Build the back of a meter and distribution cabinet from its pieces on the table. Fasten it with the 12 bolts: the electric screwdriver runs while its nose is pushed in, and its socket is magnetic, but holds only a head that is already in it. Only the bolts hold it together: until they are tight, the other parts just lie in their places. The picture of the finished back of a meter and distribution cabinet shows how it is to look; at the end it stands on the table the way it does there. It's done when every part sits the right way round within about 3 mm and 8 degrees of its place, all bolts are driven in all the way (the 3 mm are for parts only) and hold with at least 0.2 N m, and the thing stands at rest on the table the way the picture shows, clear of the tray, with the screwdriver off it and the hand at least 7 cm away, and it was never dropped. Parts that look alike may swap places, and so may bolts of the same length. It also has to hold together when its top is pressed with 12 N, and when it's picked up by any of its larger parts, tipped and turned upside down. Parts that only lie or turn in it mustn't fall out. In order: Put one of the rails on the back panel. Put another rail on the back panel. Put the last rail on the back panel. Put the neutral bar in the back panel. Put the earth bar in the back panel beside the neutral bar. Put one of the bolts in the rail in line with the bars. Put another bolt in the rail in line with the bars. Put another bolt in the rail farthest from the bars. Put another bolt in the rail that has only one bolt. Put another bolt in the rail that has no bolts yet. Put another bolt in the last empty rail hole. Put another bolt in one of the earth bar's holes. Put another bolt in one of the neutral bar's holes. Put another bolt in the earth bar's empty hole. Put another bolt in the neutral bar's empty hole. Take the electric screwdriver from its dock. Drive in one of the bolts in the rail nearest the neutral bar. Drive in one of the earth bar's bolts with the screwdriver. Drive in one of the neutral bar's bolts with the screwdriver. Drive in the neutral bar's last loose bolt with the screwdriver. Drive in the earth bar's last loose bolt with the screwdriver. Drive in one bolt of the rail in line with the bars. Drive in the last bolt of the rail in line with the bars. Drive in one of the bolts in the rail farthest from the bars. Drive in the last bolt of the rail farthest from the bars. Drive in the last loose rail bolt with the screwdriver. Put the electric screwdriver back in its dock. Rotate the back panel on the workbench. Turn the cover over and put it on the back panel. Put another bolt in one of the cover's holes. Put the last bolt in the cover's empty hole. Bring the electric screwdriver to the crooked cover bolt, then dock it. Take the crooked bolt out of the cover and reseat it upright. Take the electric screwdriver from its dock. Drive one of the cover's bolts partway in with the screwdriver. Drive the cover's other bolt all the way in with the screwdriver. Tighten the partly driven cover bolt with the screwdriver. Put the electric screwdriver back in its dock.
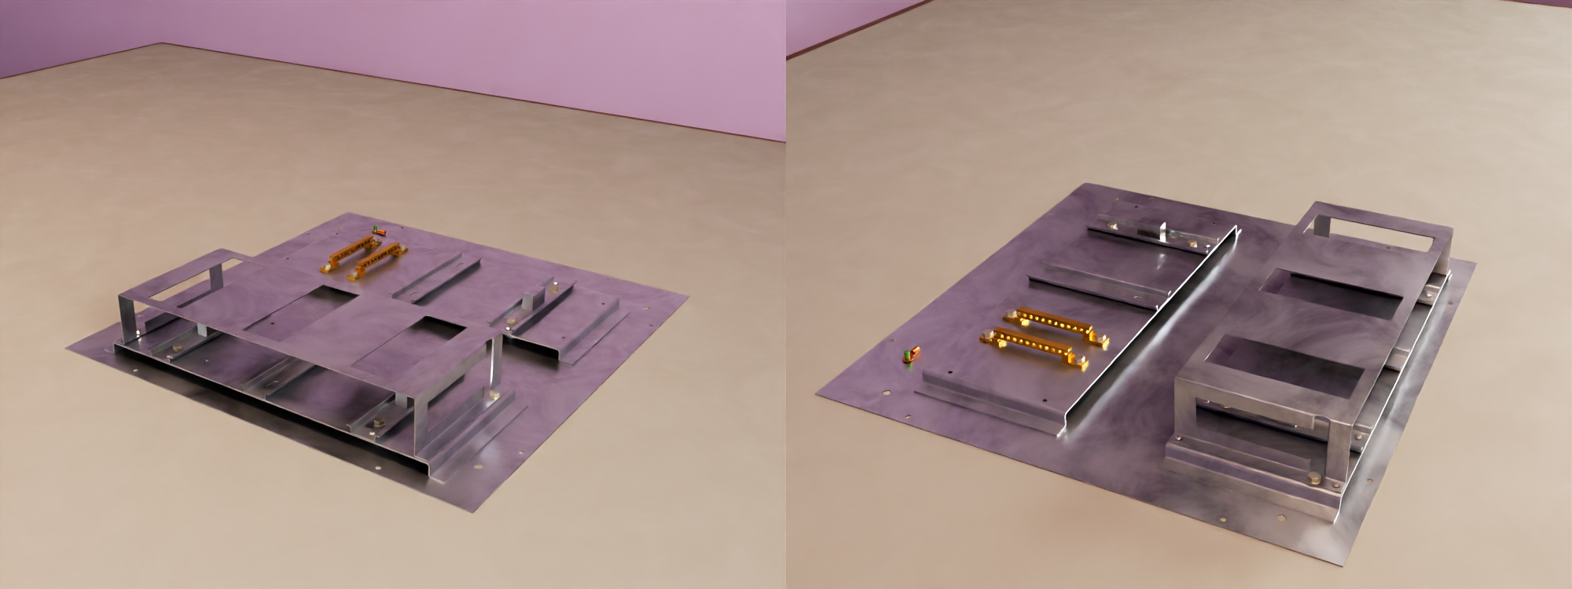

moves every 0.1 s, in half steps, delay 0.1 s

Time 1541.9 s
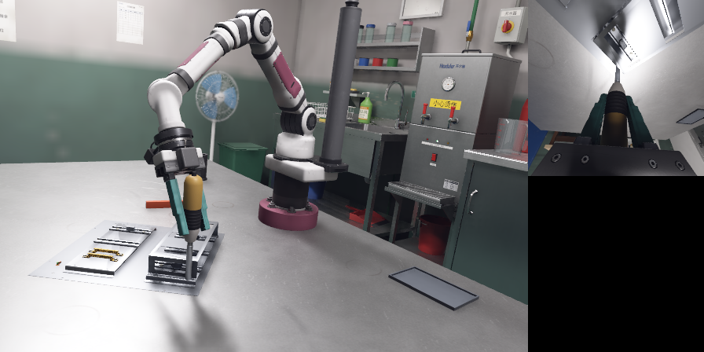C513 R475566416533589469575495566033

hold
hold
hold
hold
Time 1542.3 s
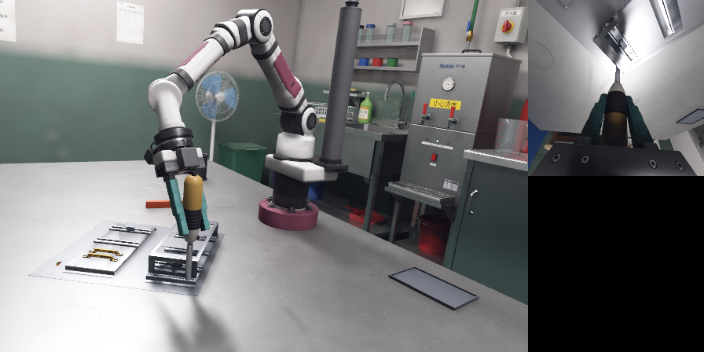C513 R475566416533589469575495566033

hold
hold
hold
hold
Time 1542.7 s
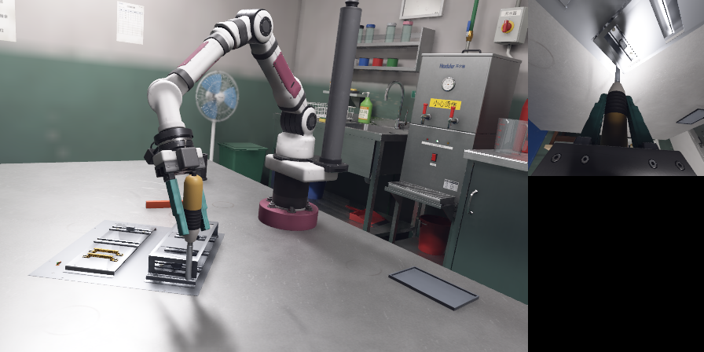C513 R475566416533589469575495566033

hold
hold
hold
R500504500
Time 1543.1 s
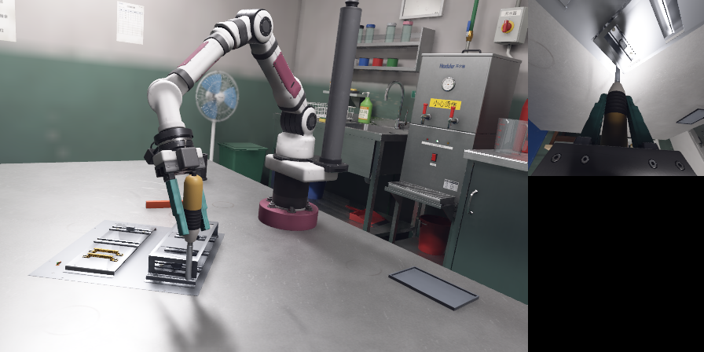C513 R475566416533589469575495566033

R500498500
R500484498
R500470498
R500454502
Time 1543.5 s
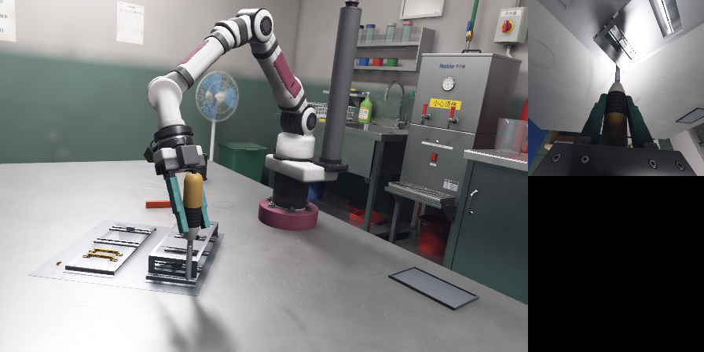C513 R475565416533589469575495566033

R497448510500502500500
R494450526498504500500
R490456547500506500500
R487464563500508500500
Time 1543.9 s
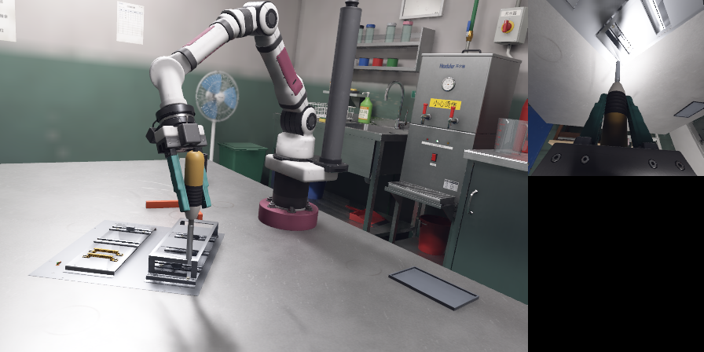C513 R475556417532589467576497565033

R484474579498508500500
R484480585498508500500
R483486589498510498500
R483492589498510498500
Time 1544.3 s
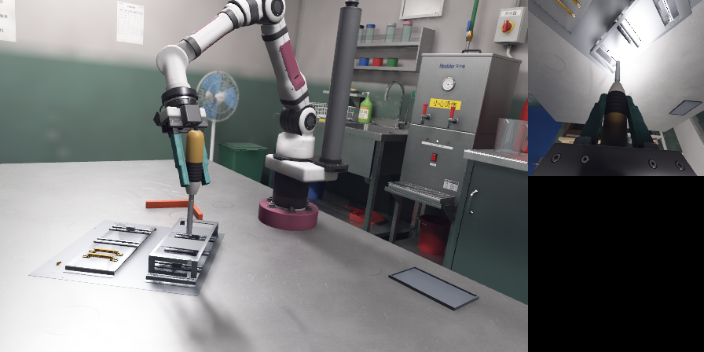C513 R471548434529588463580499560033

R483498589500510500500
R483502589500510500500
R483506589498510500500
R483510589498510500500
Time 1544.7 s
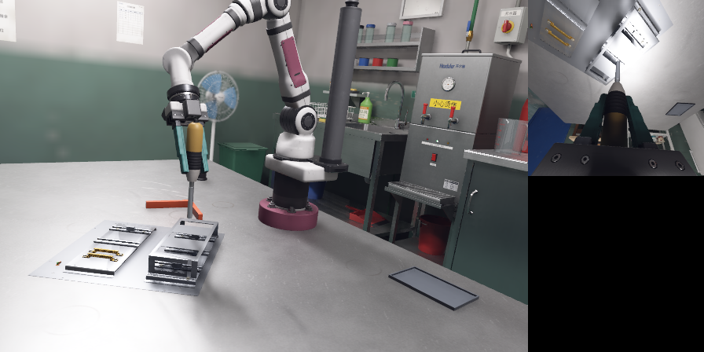C513 R467547453527587458585500553033

R483516589500510500500
R484522581500508500500
R487528569500508500500
R490532549500506500500
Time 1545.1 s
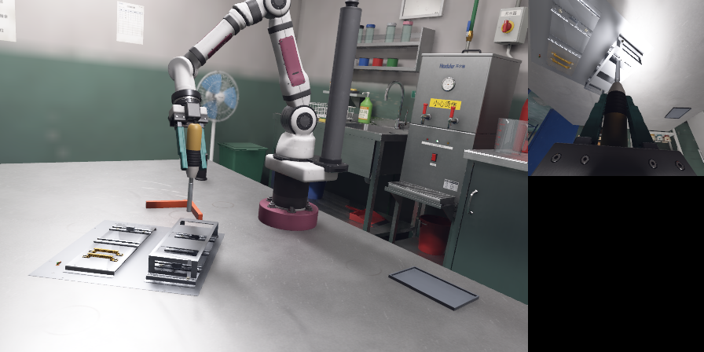C513 R464550472523585453589501546033

R492534529500504500500
R495528512
R498522500
R500514496
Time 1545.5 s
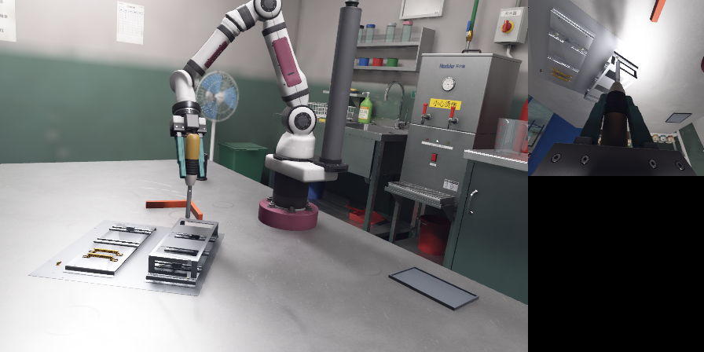C513 R462557479522585452590501543033

R500506498
hold
R500500500
hold
hold
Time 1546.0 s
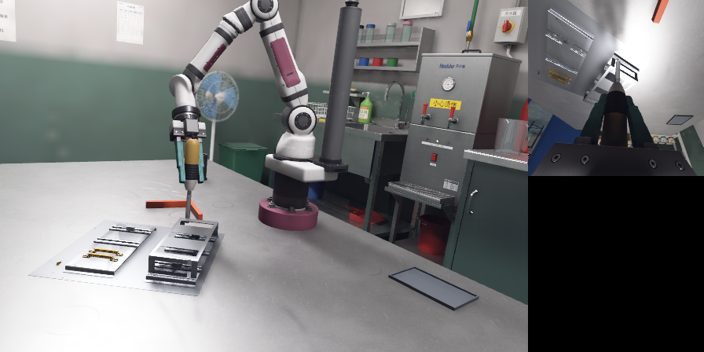C513 R462560478522585452590501543033

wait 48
R500502498500504500500
R498506496502508500500
R498510494502510502500
R500512494500510502500
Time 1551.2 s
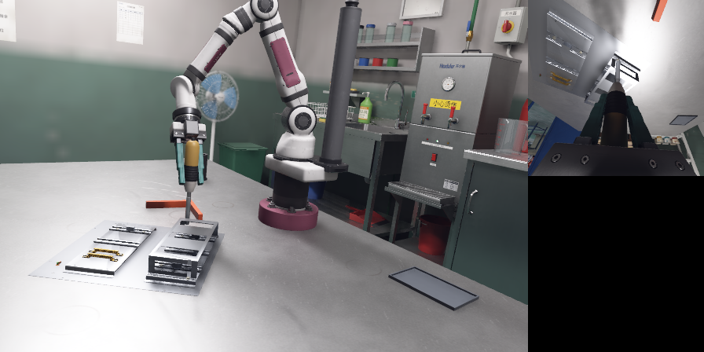C513 R462561477520585452592501540033

R500510496500508500500
R500508498500504500500
hold
R500502500
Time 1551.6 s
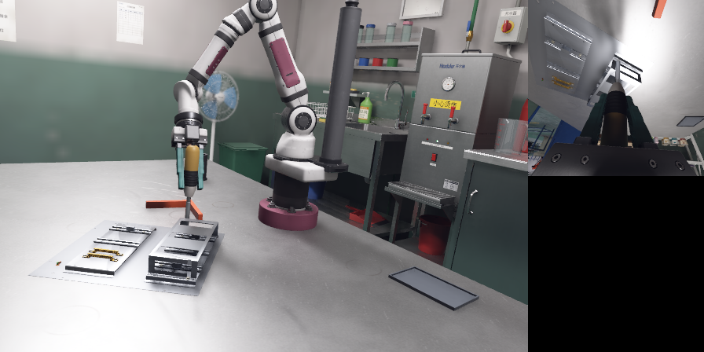C513 R462563476517585451594502535033

R500504500
R500504500
R500508500
R500510500
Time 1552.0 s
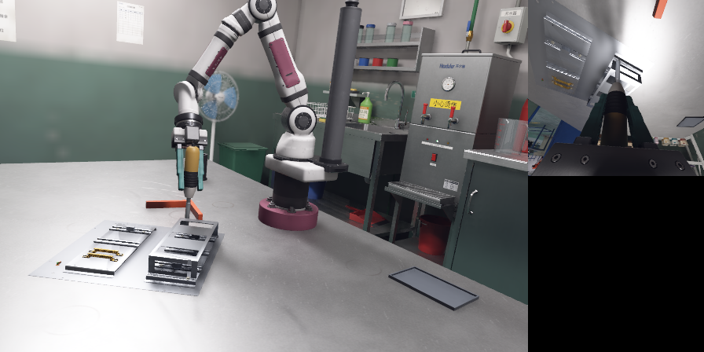C513 R462564476517585451594502535033

R500508500
R500508500
hold
R500506500
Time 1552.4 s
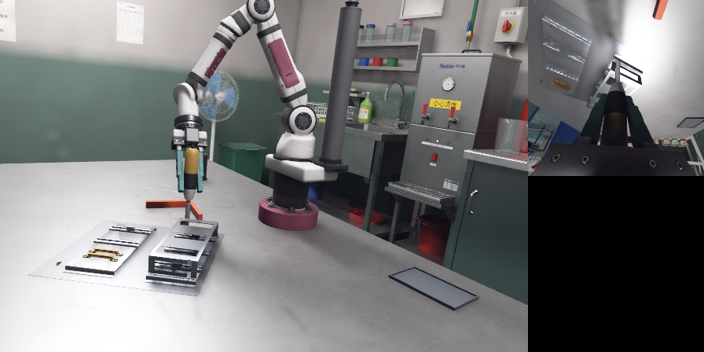C513 R462565476517585451594502535033

hold
R500506498
hold
R500506500
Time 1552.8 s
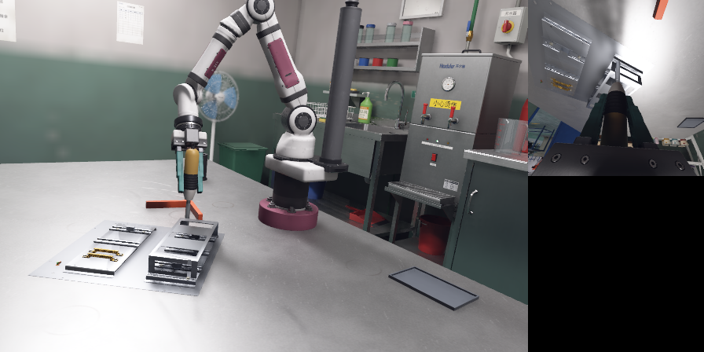C513 R462565476517586451594501535033

R500506500
hold
hold
hold
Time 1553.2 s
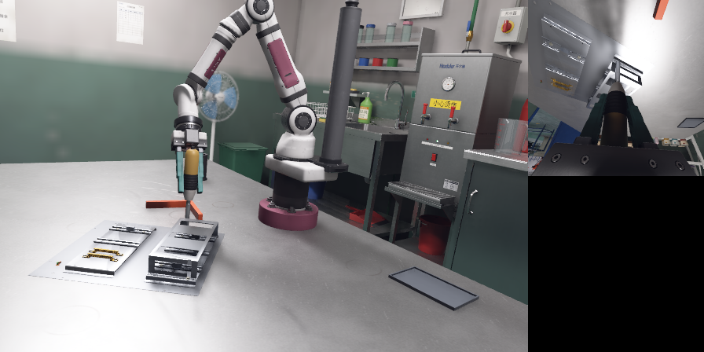C513 R462565476517585451594502535033

R500506500
hold
hold
R500506498
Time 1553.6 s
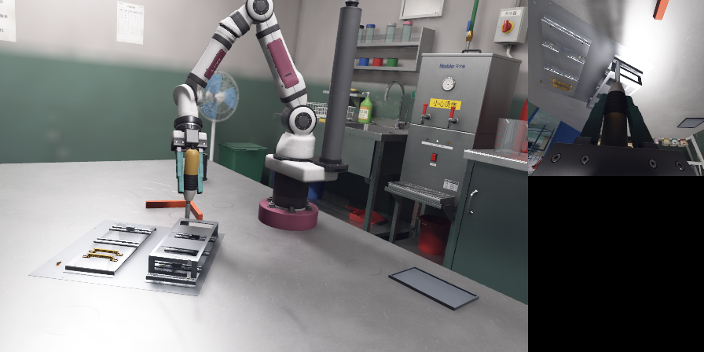C513 R462566476517585451594502535033

hold
hold
R500506500
hold
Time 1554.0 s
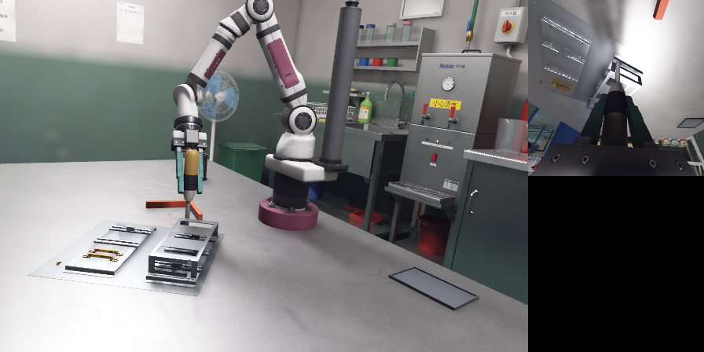C513 R462566476517586451594501535033

hold
hold
R500508498
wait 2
R500508500
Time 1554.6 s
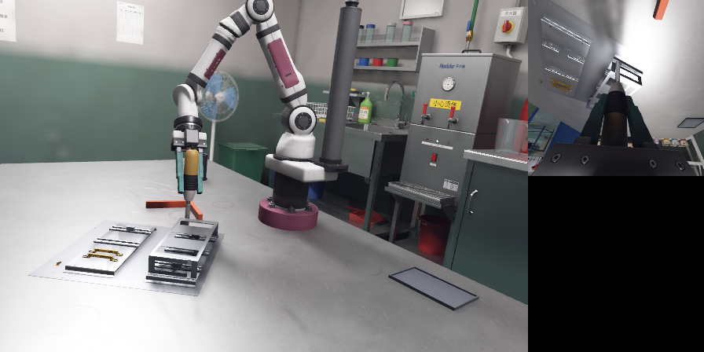C513 R462566476517586451594501535033

hold
hold
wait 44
R500510498
hold
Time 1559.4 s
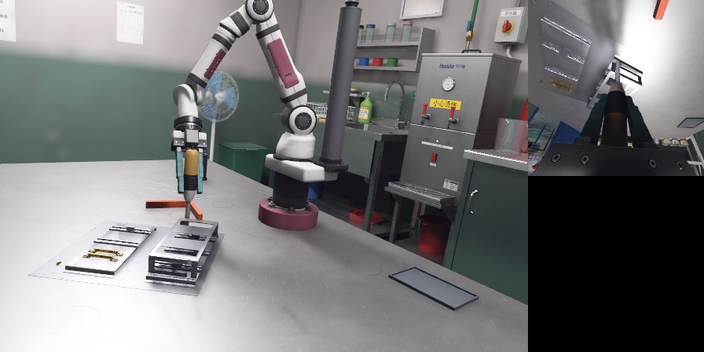C513 R462566476517585451594501535033

hold
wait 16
R500508500
R500506500
R500502500
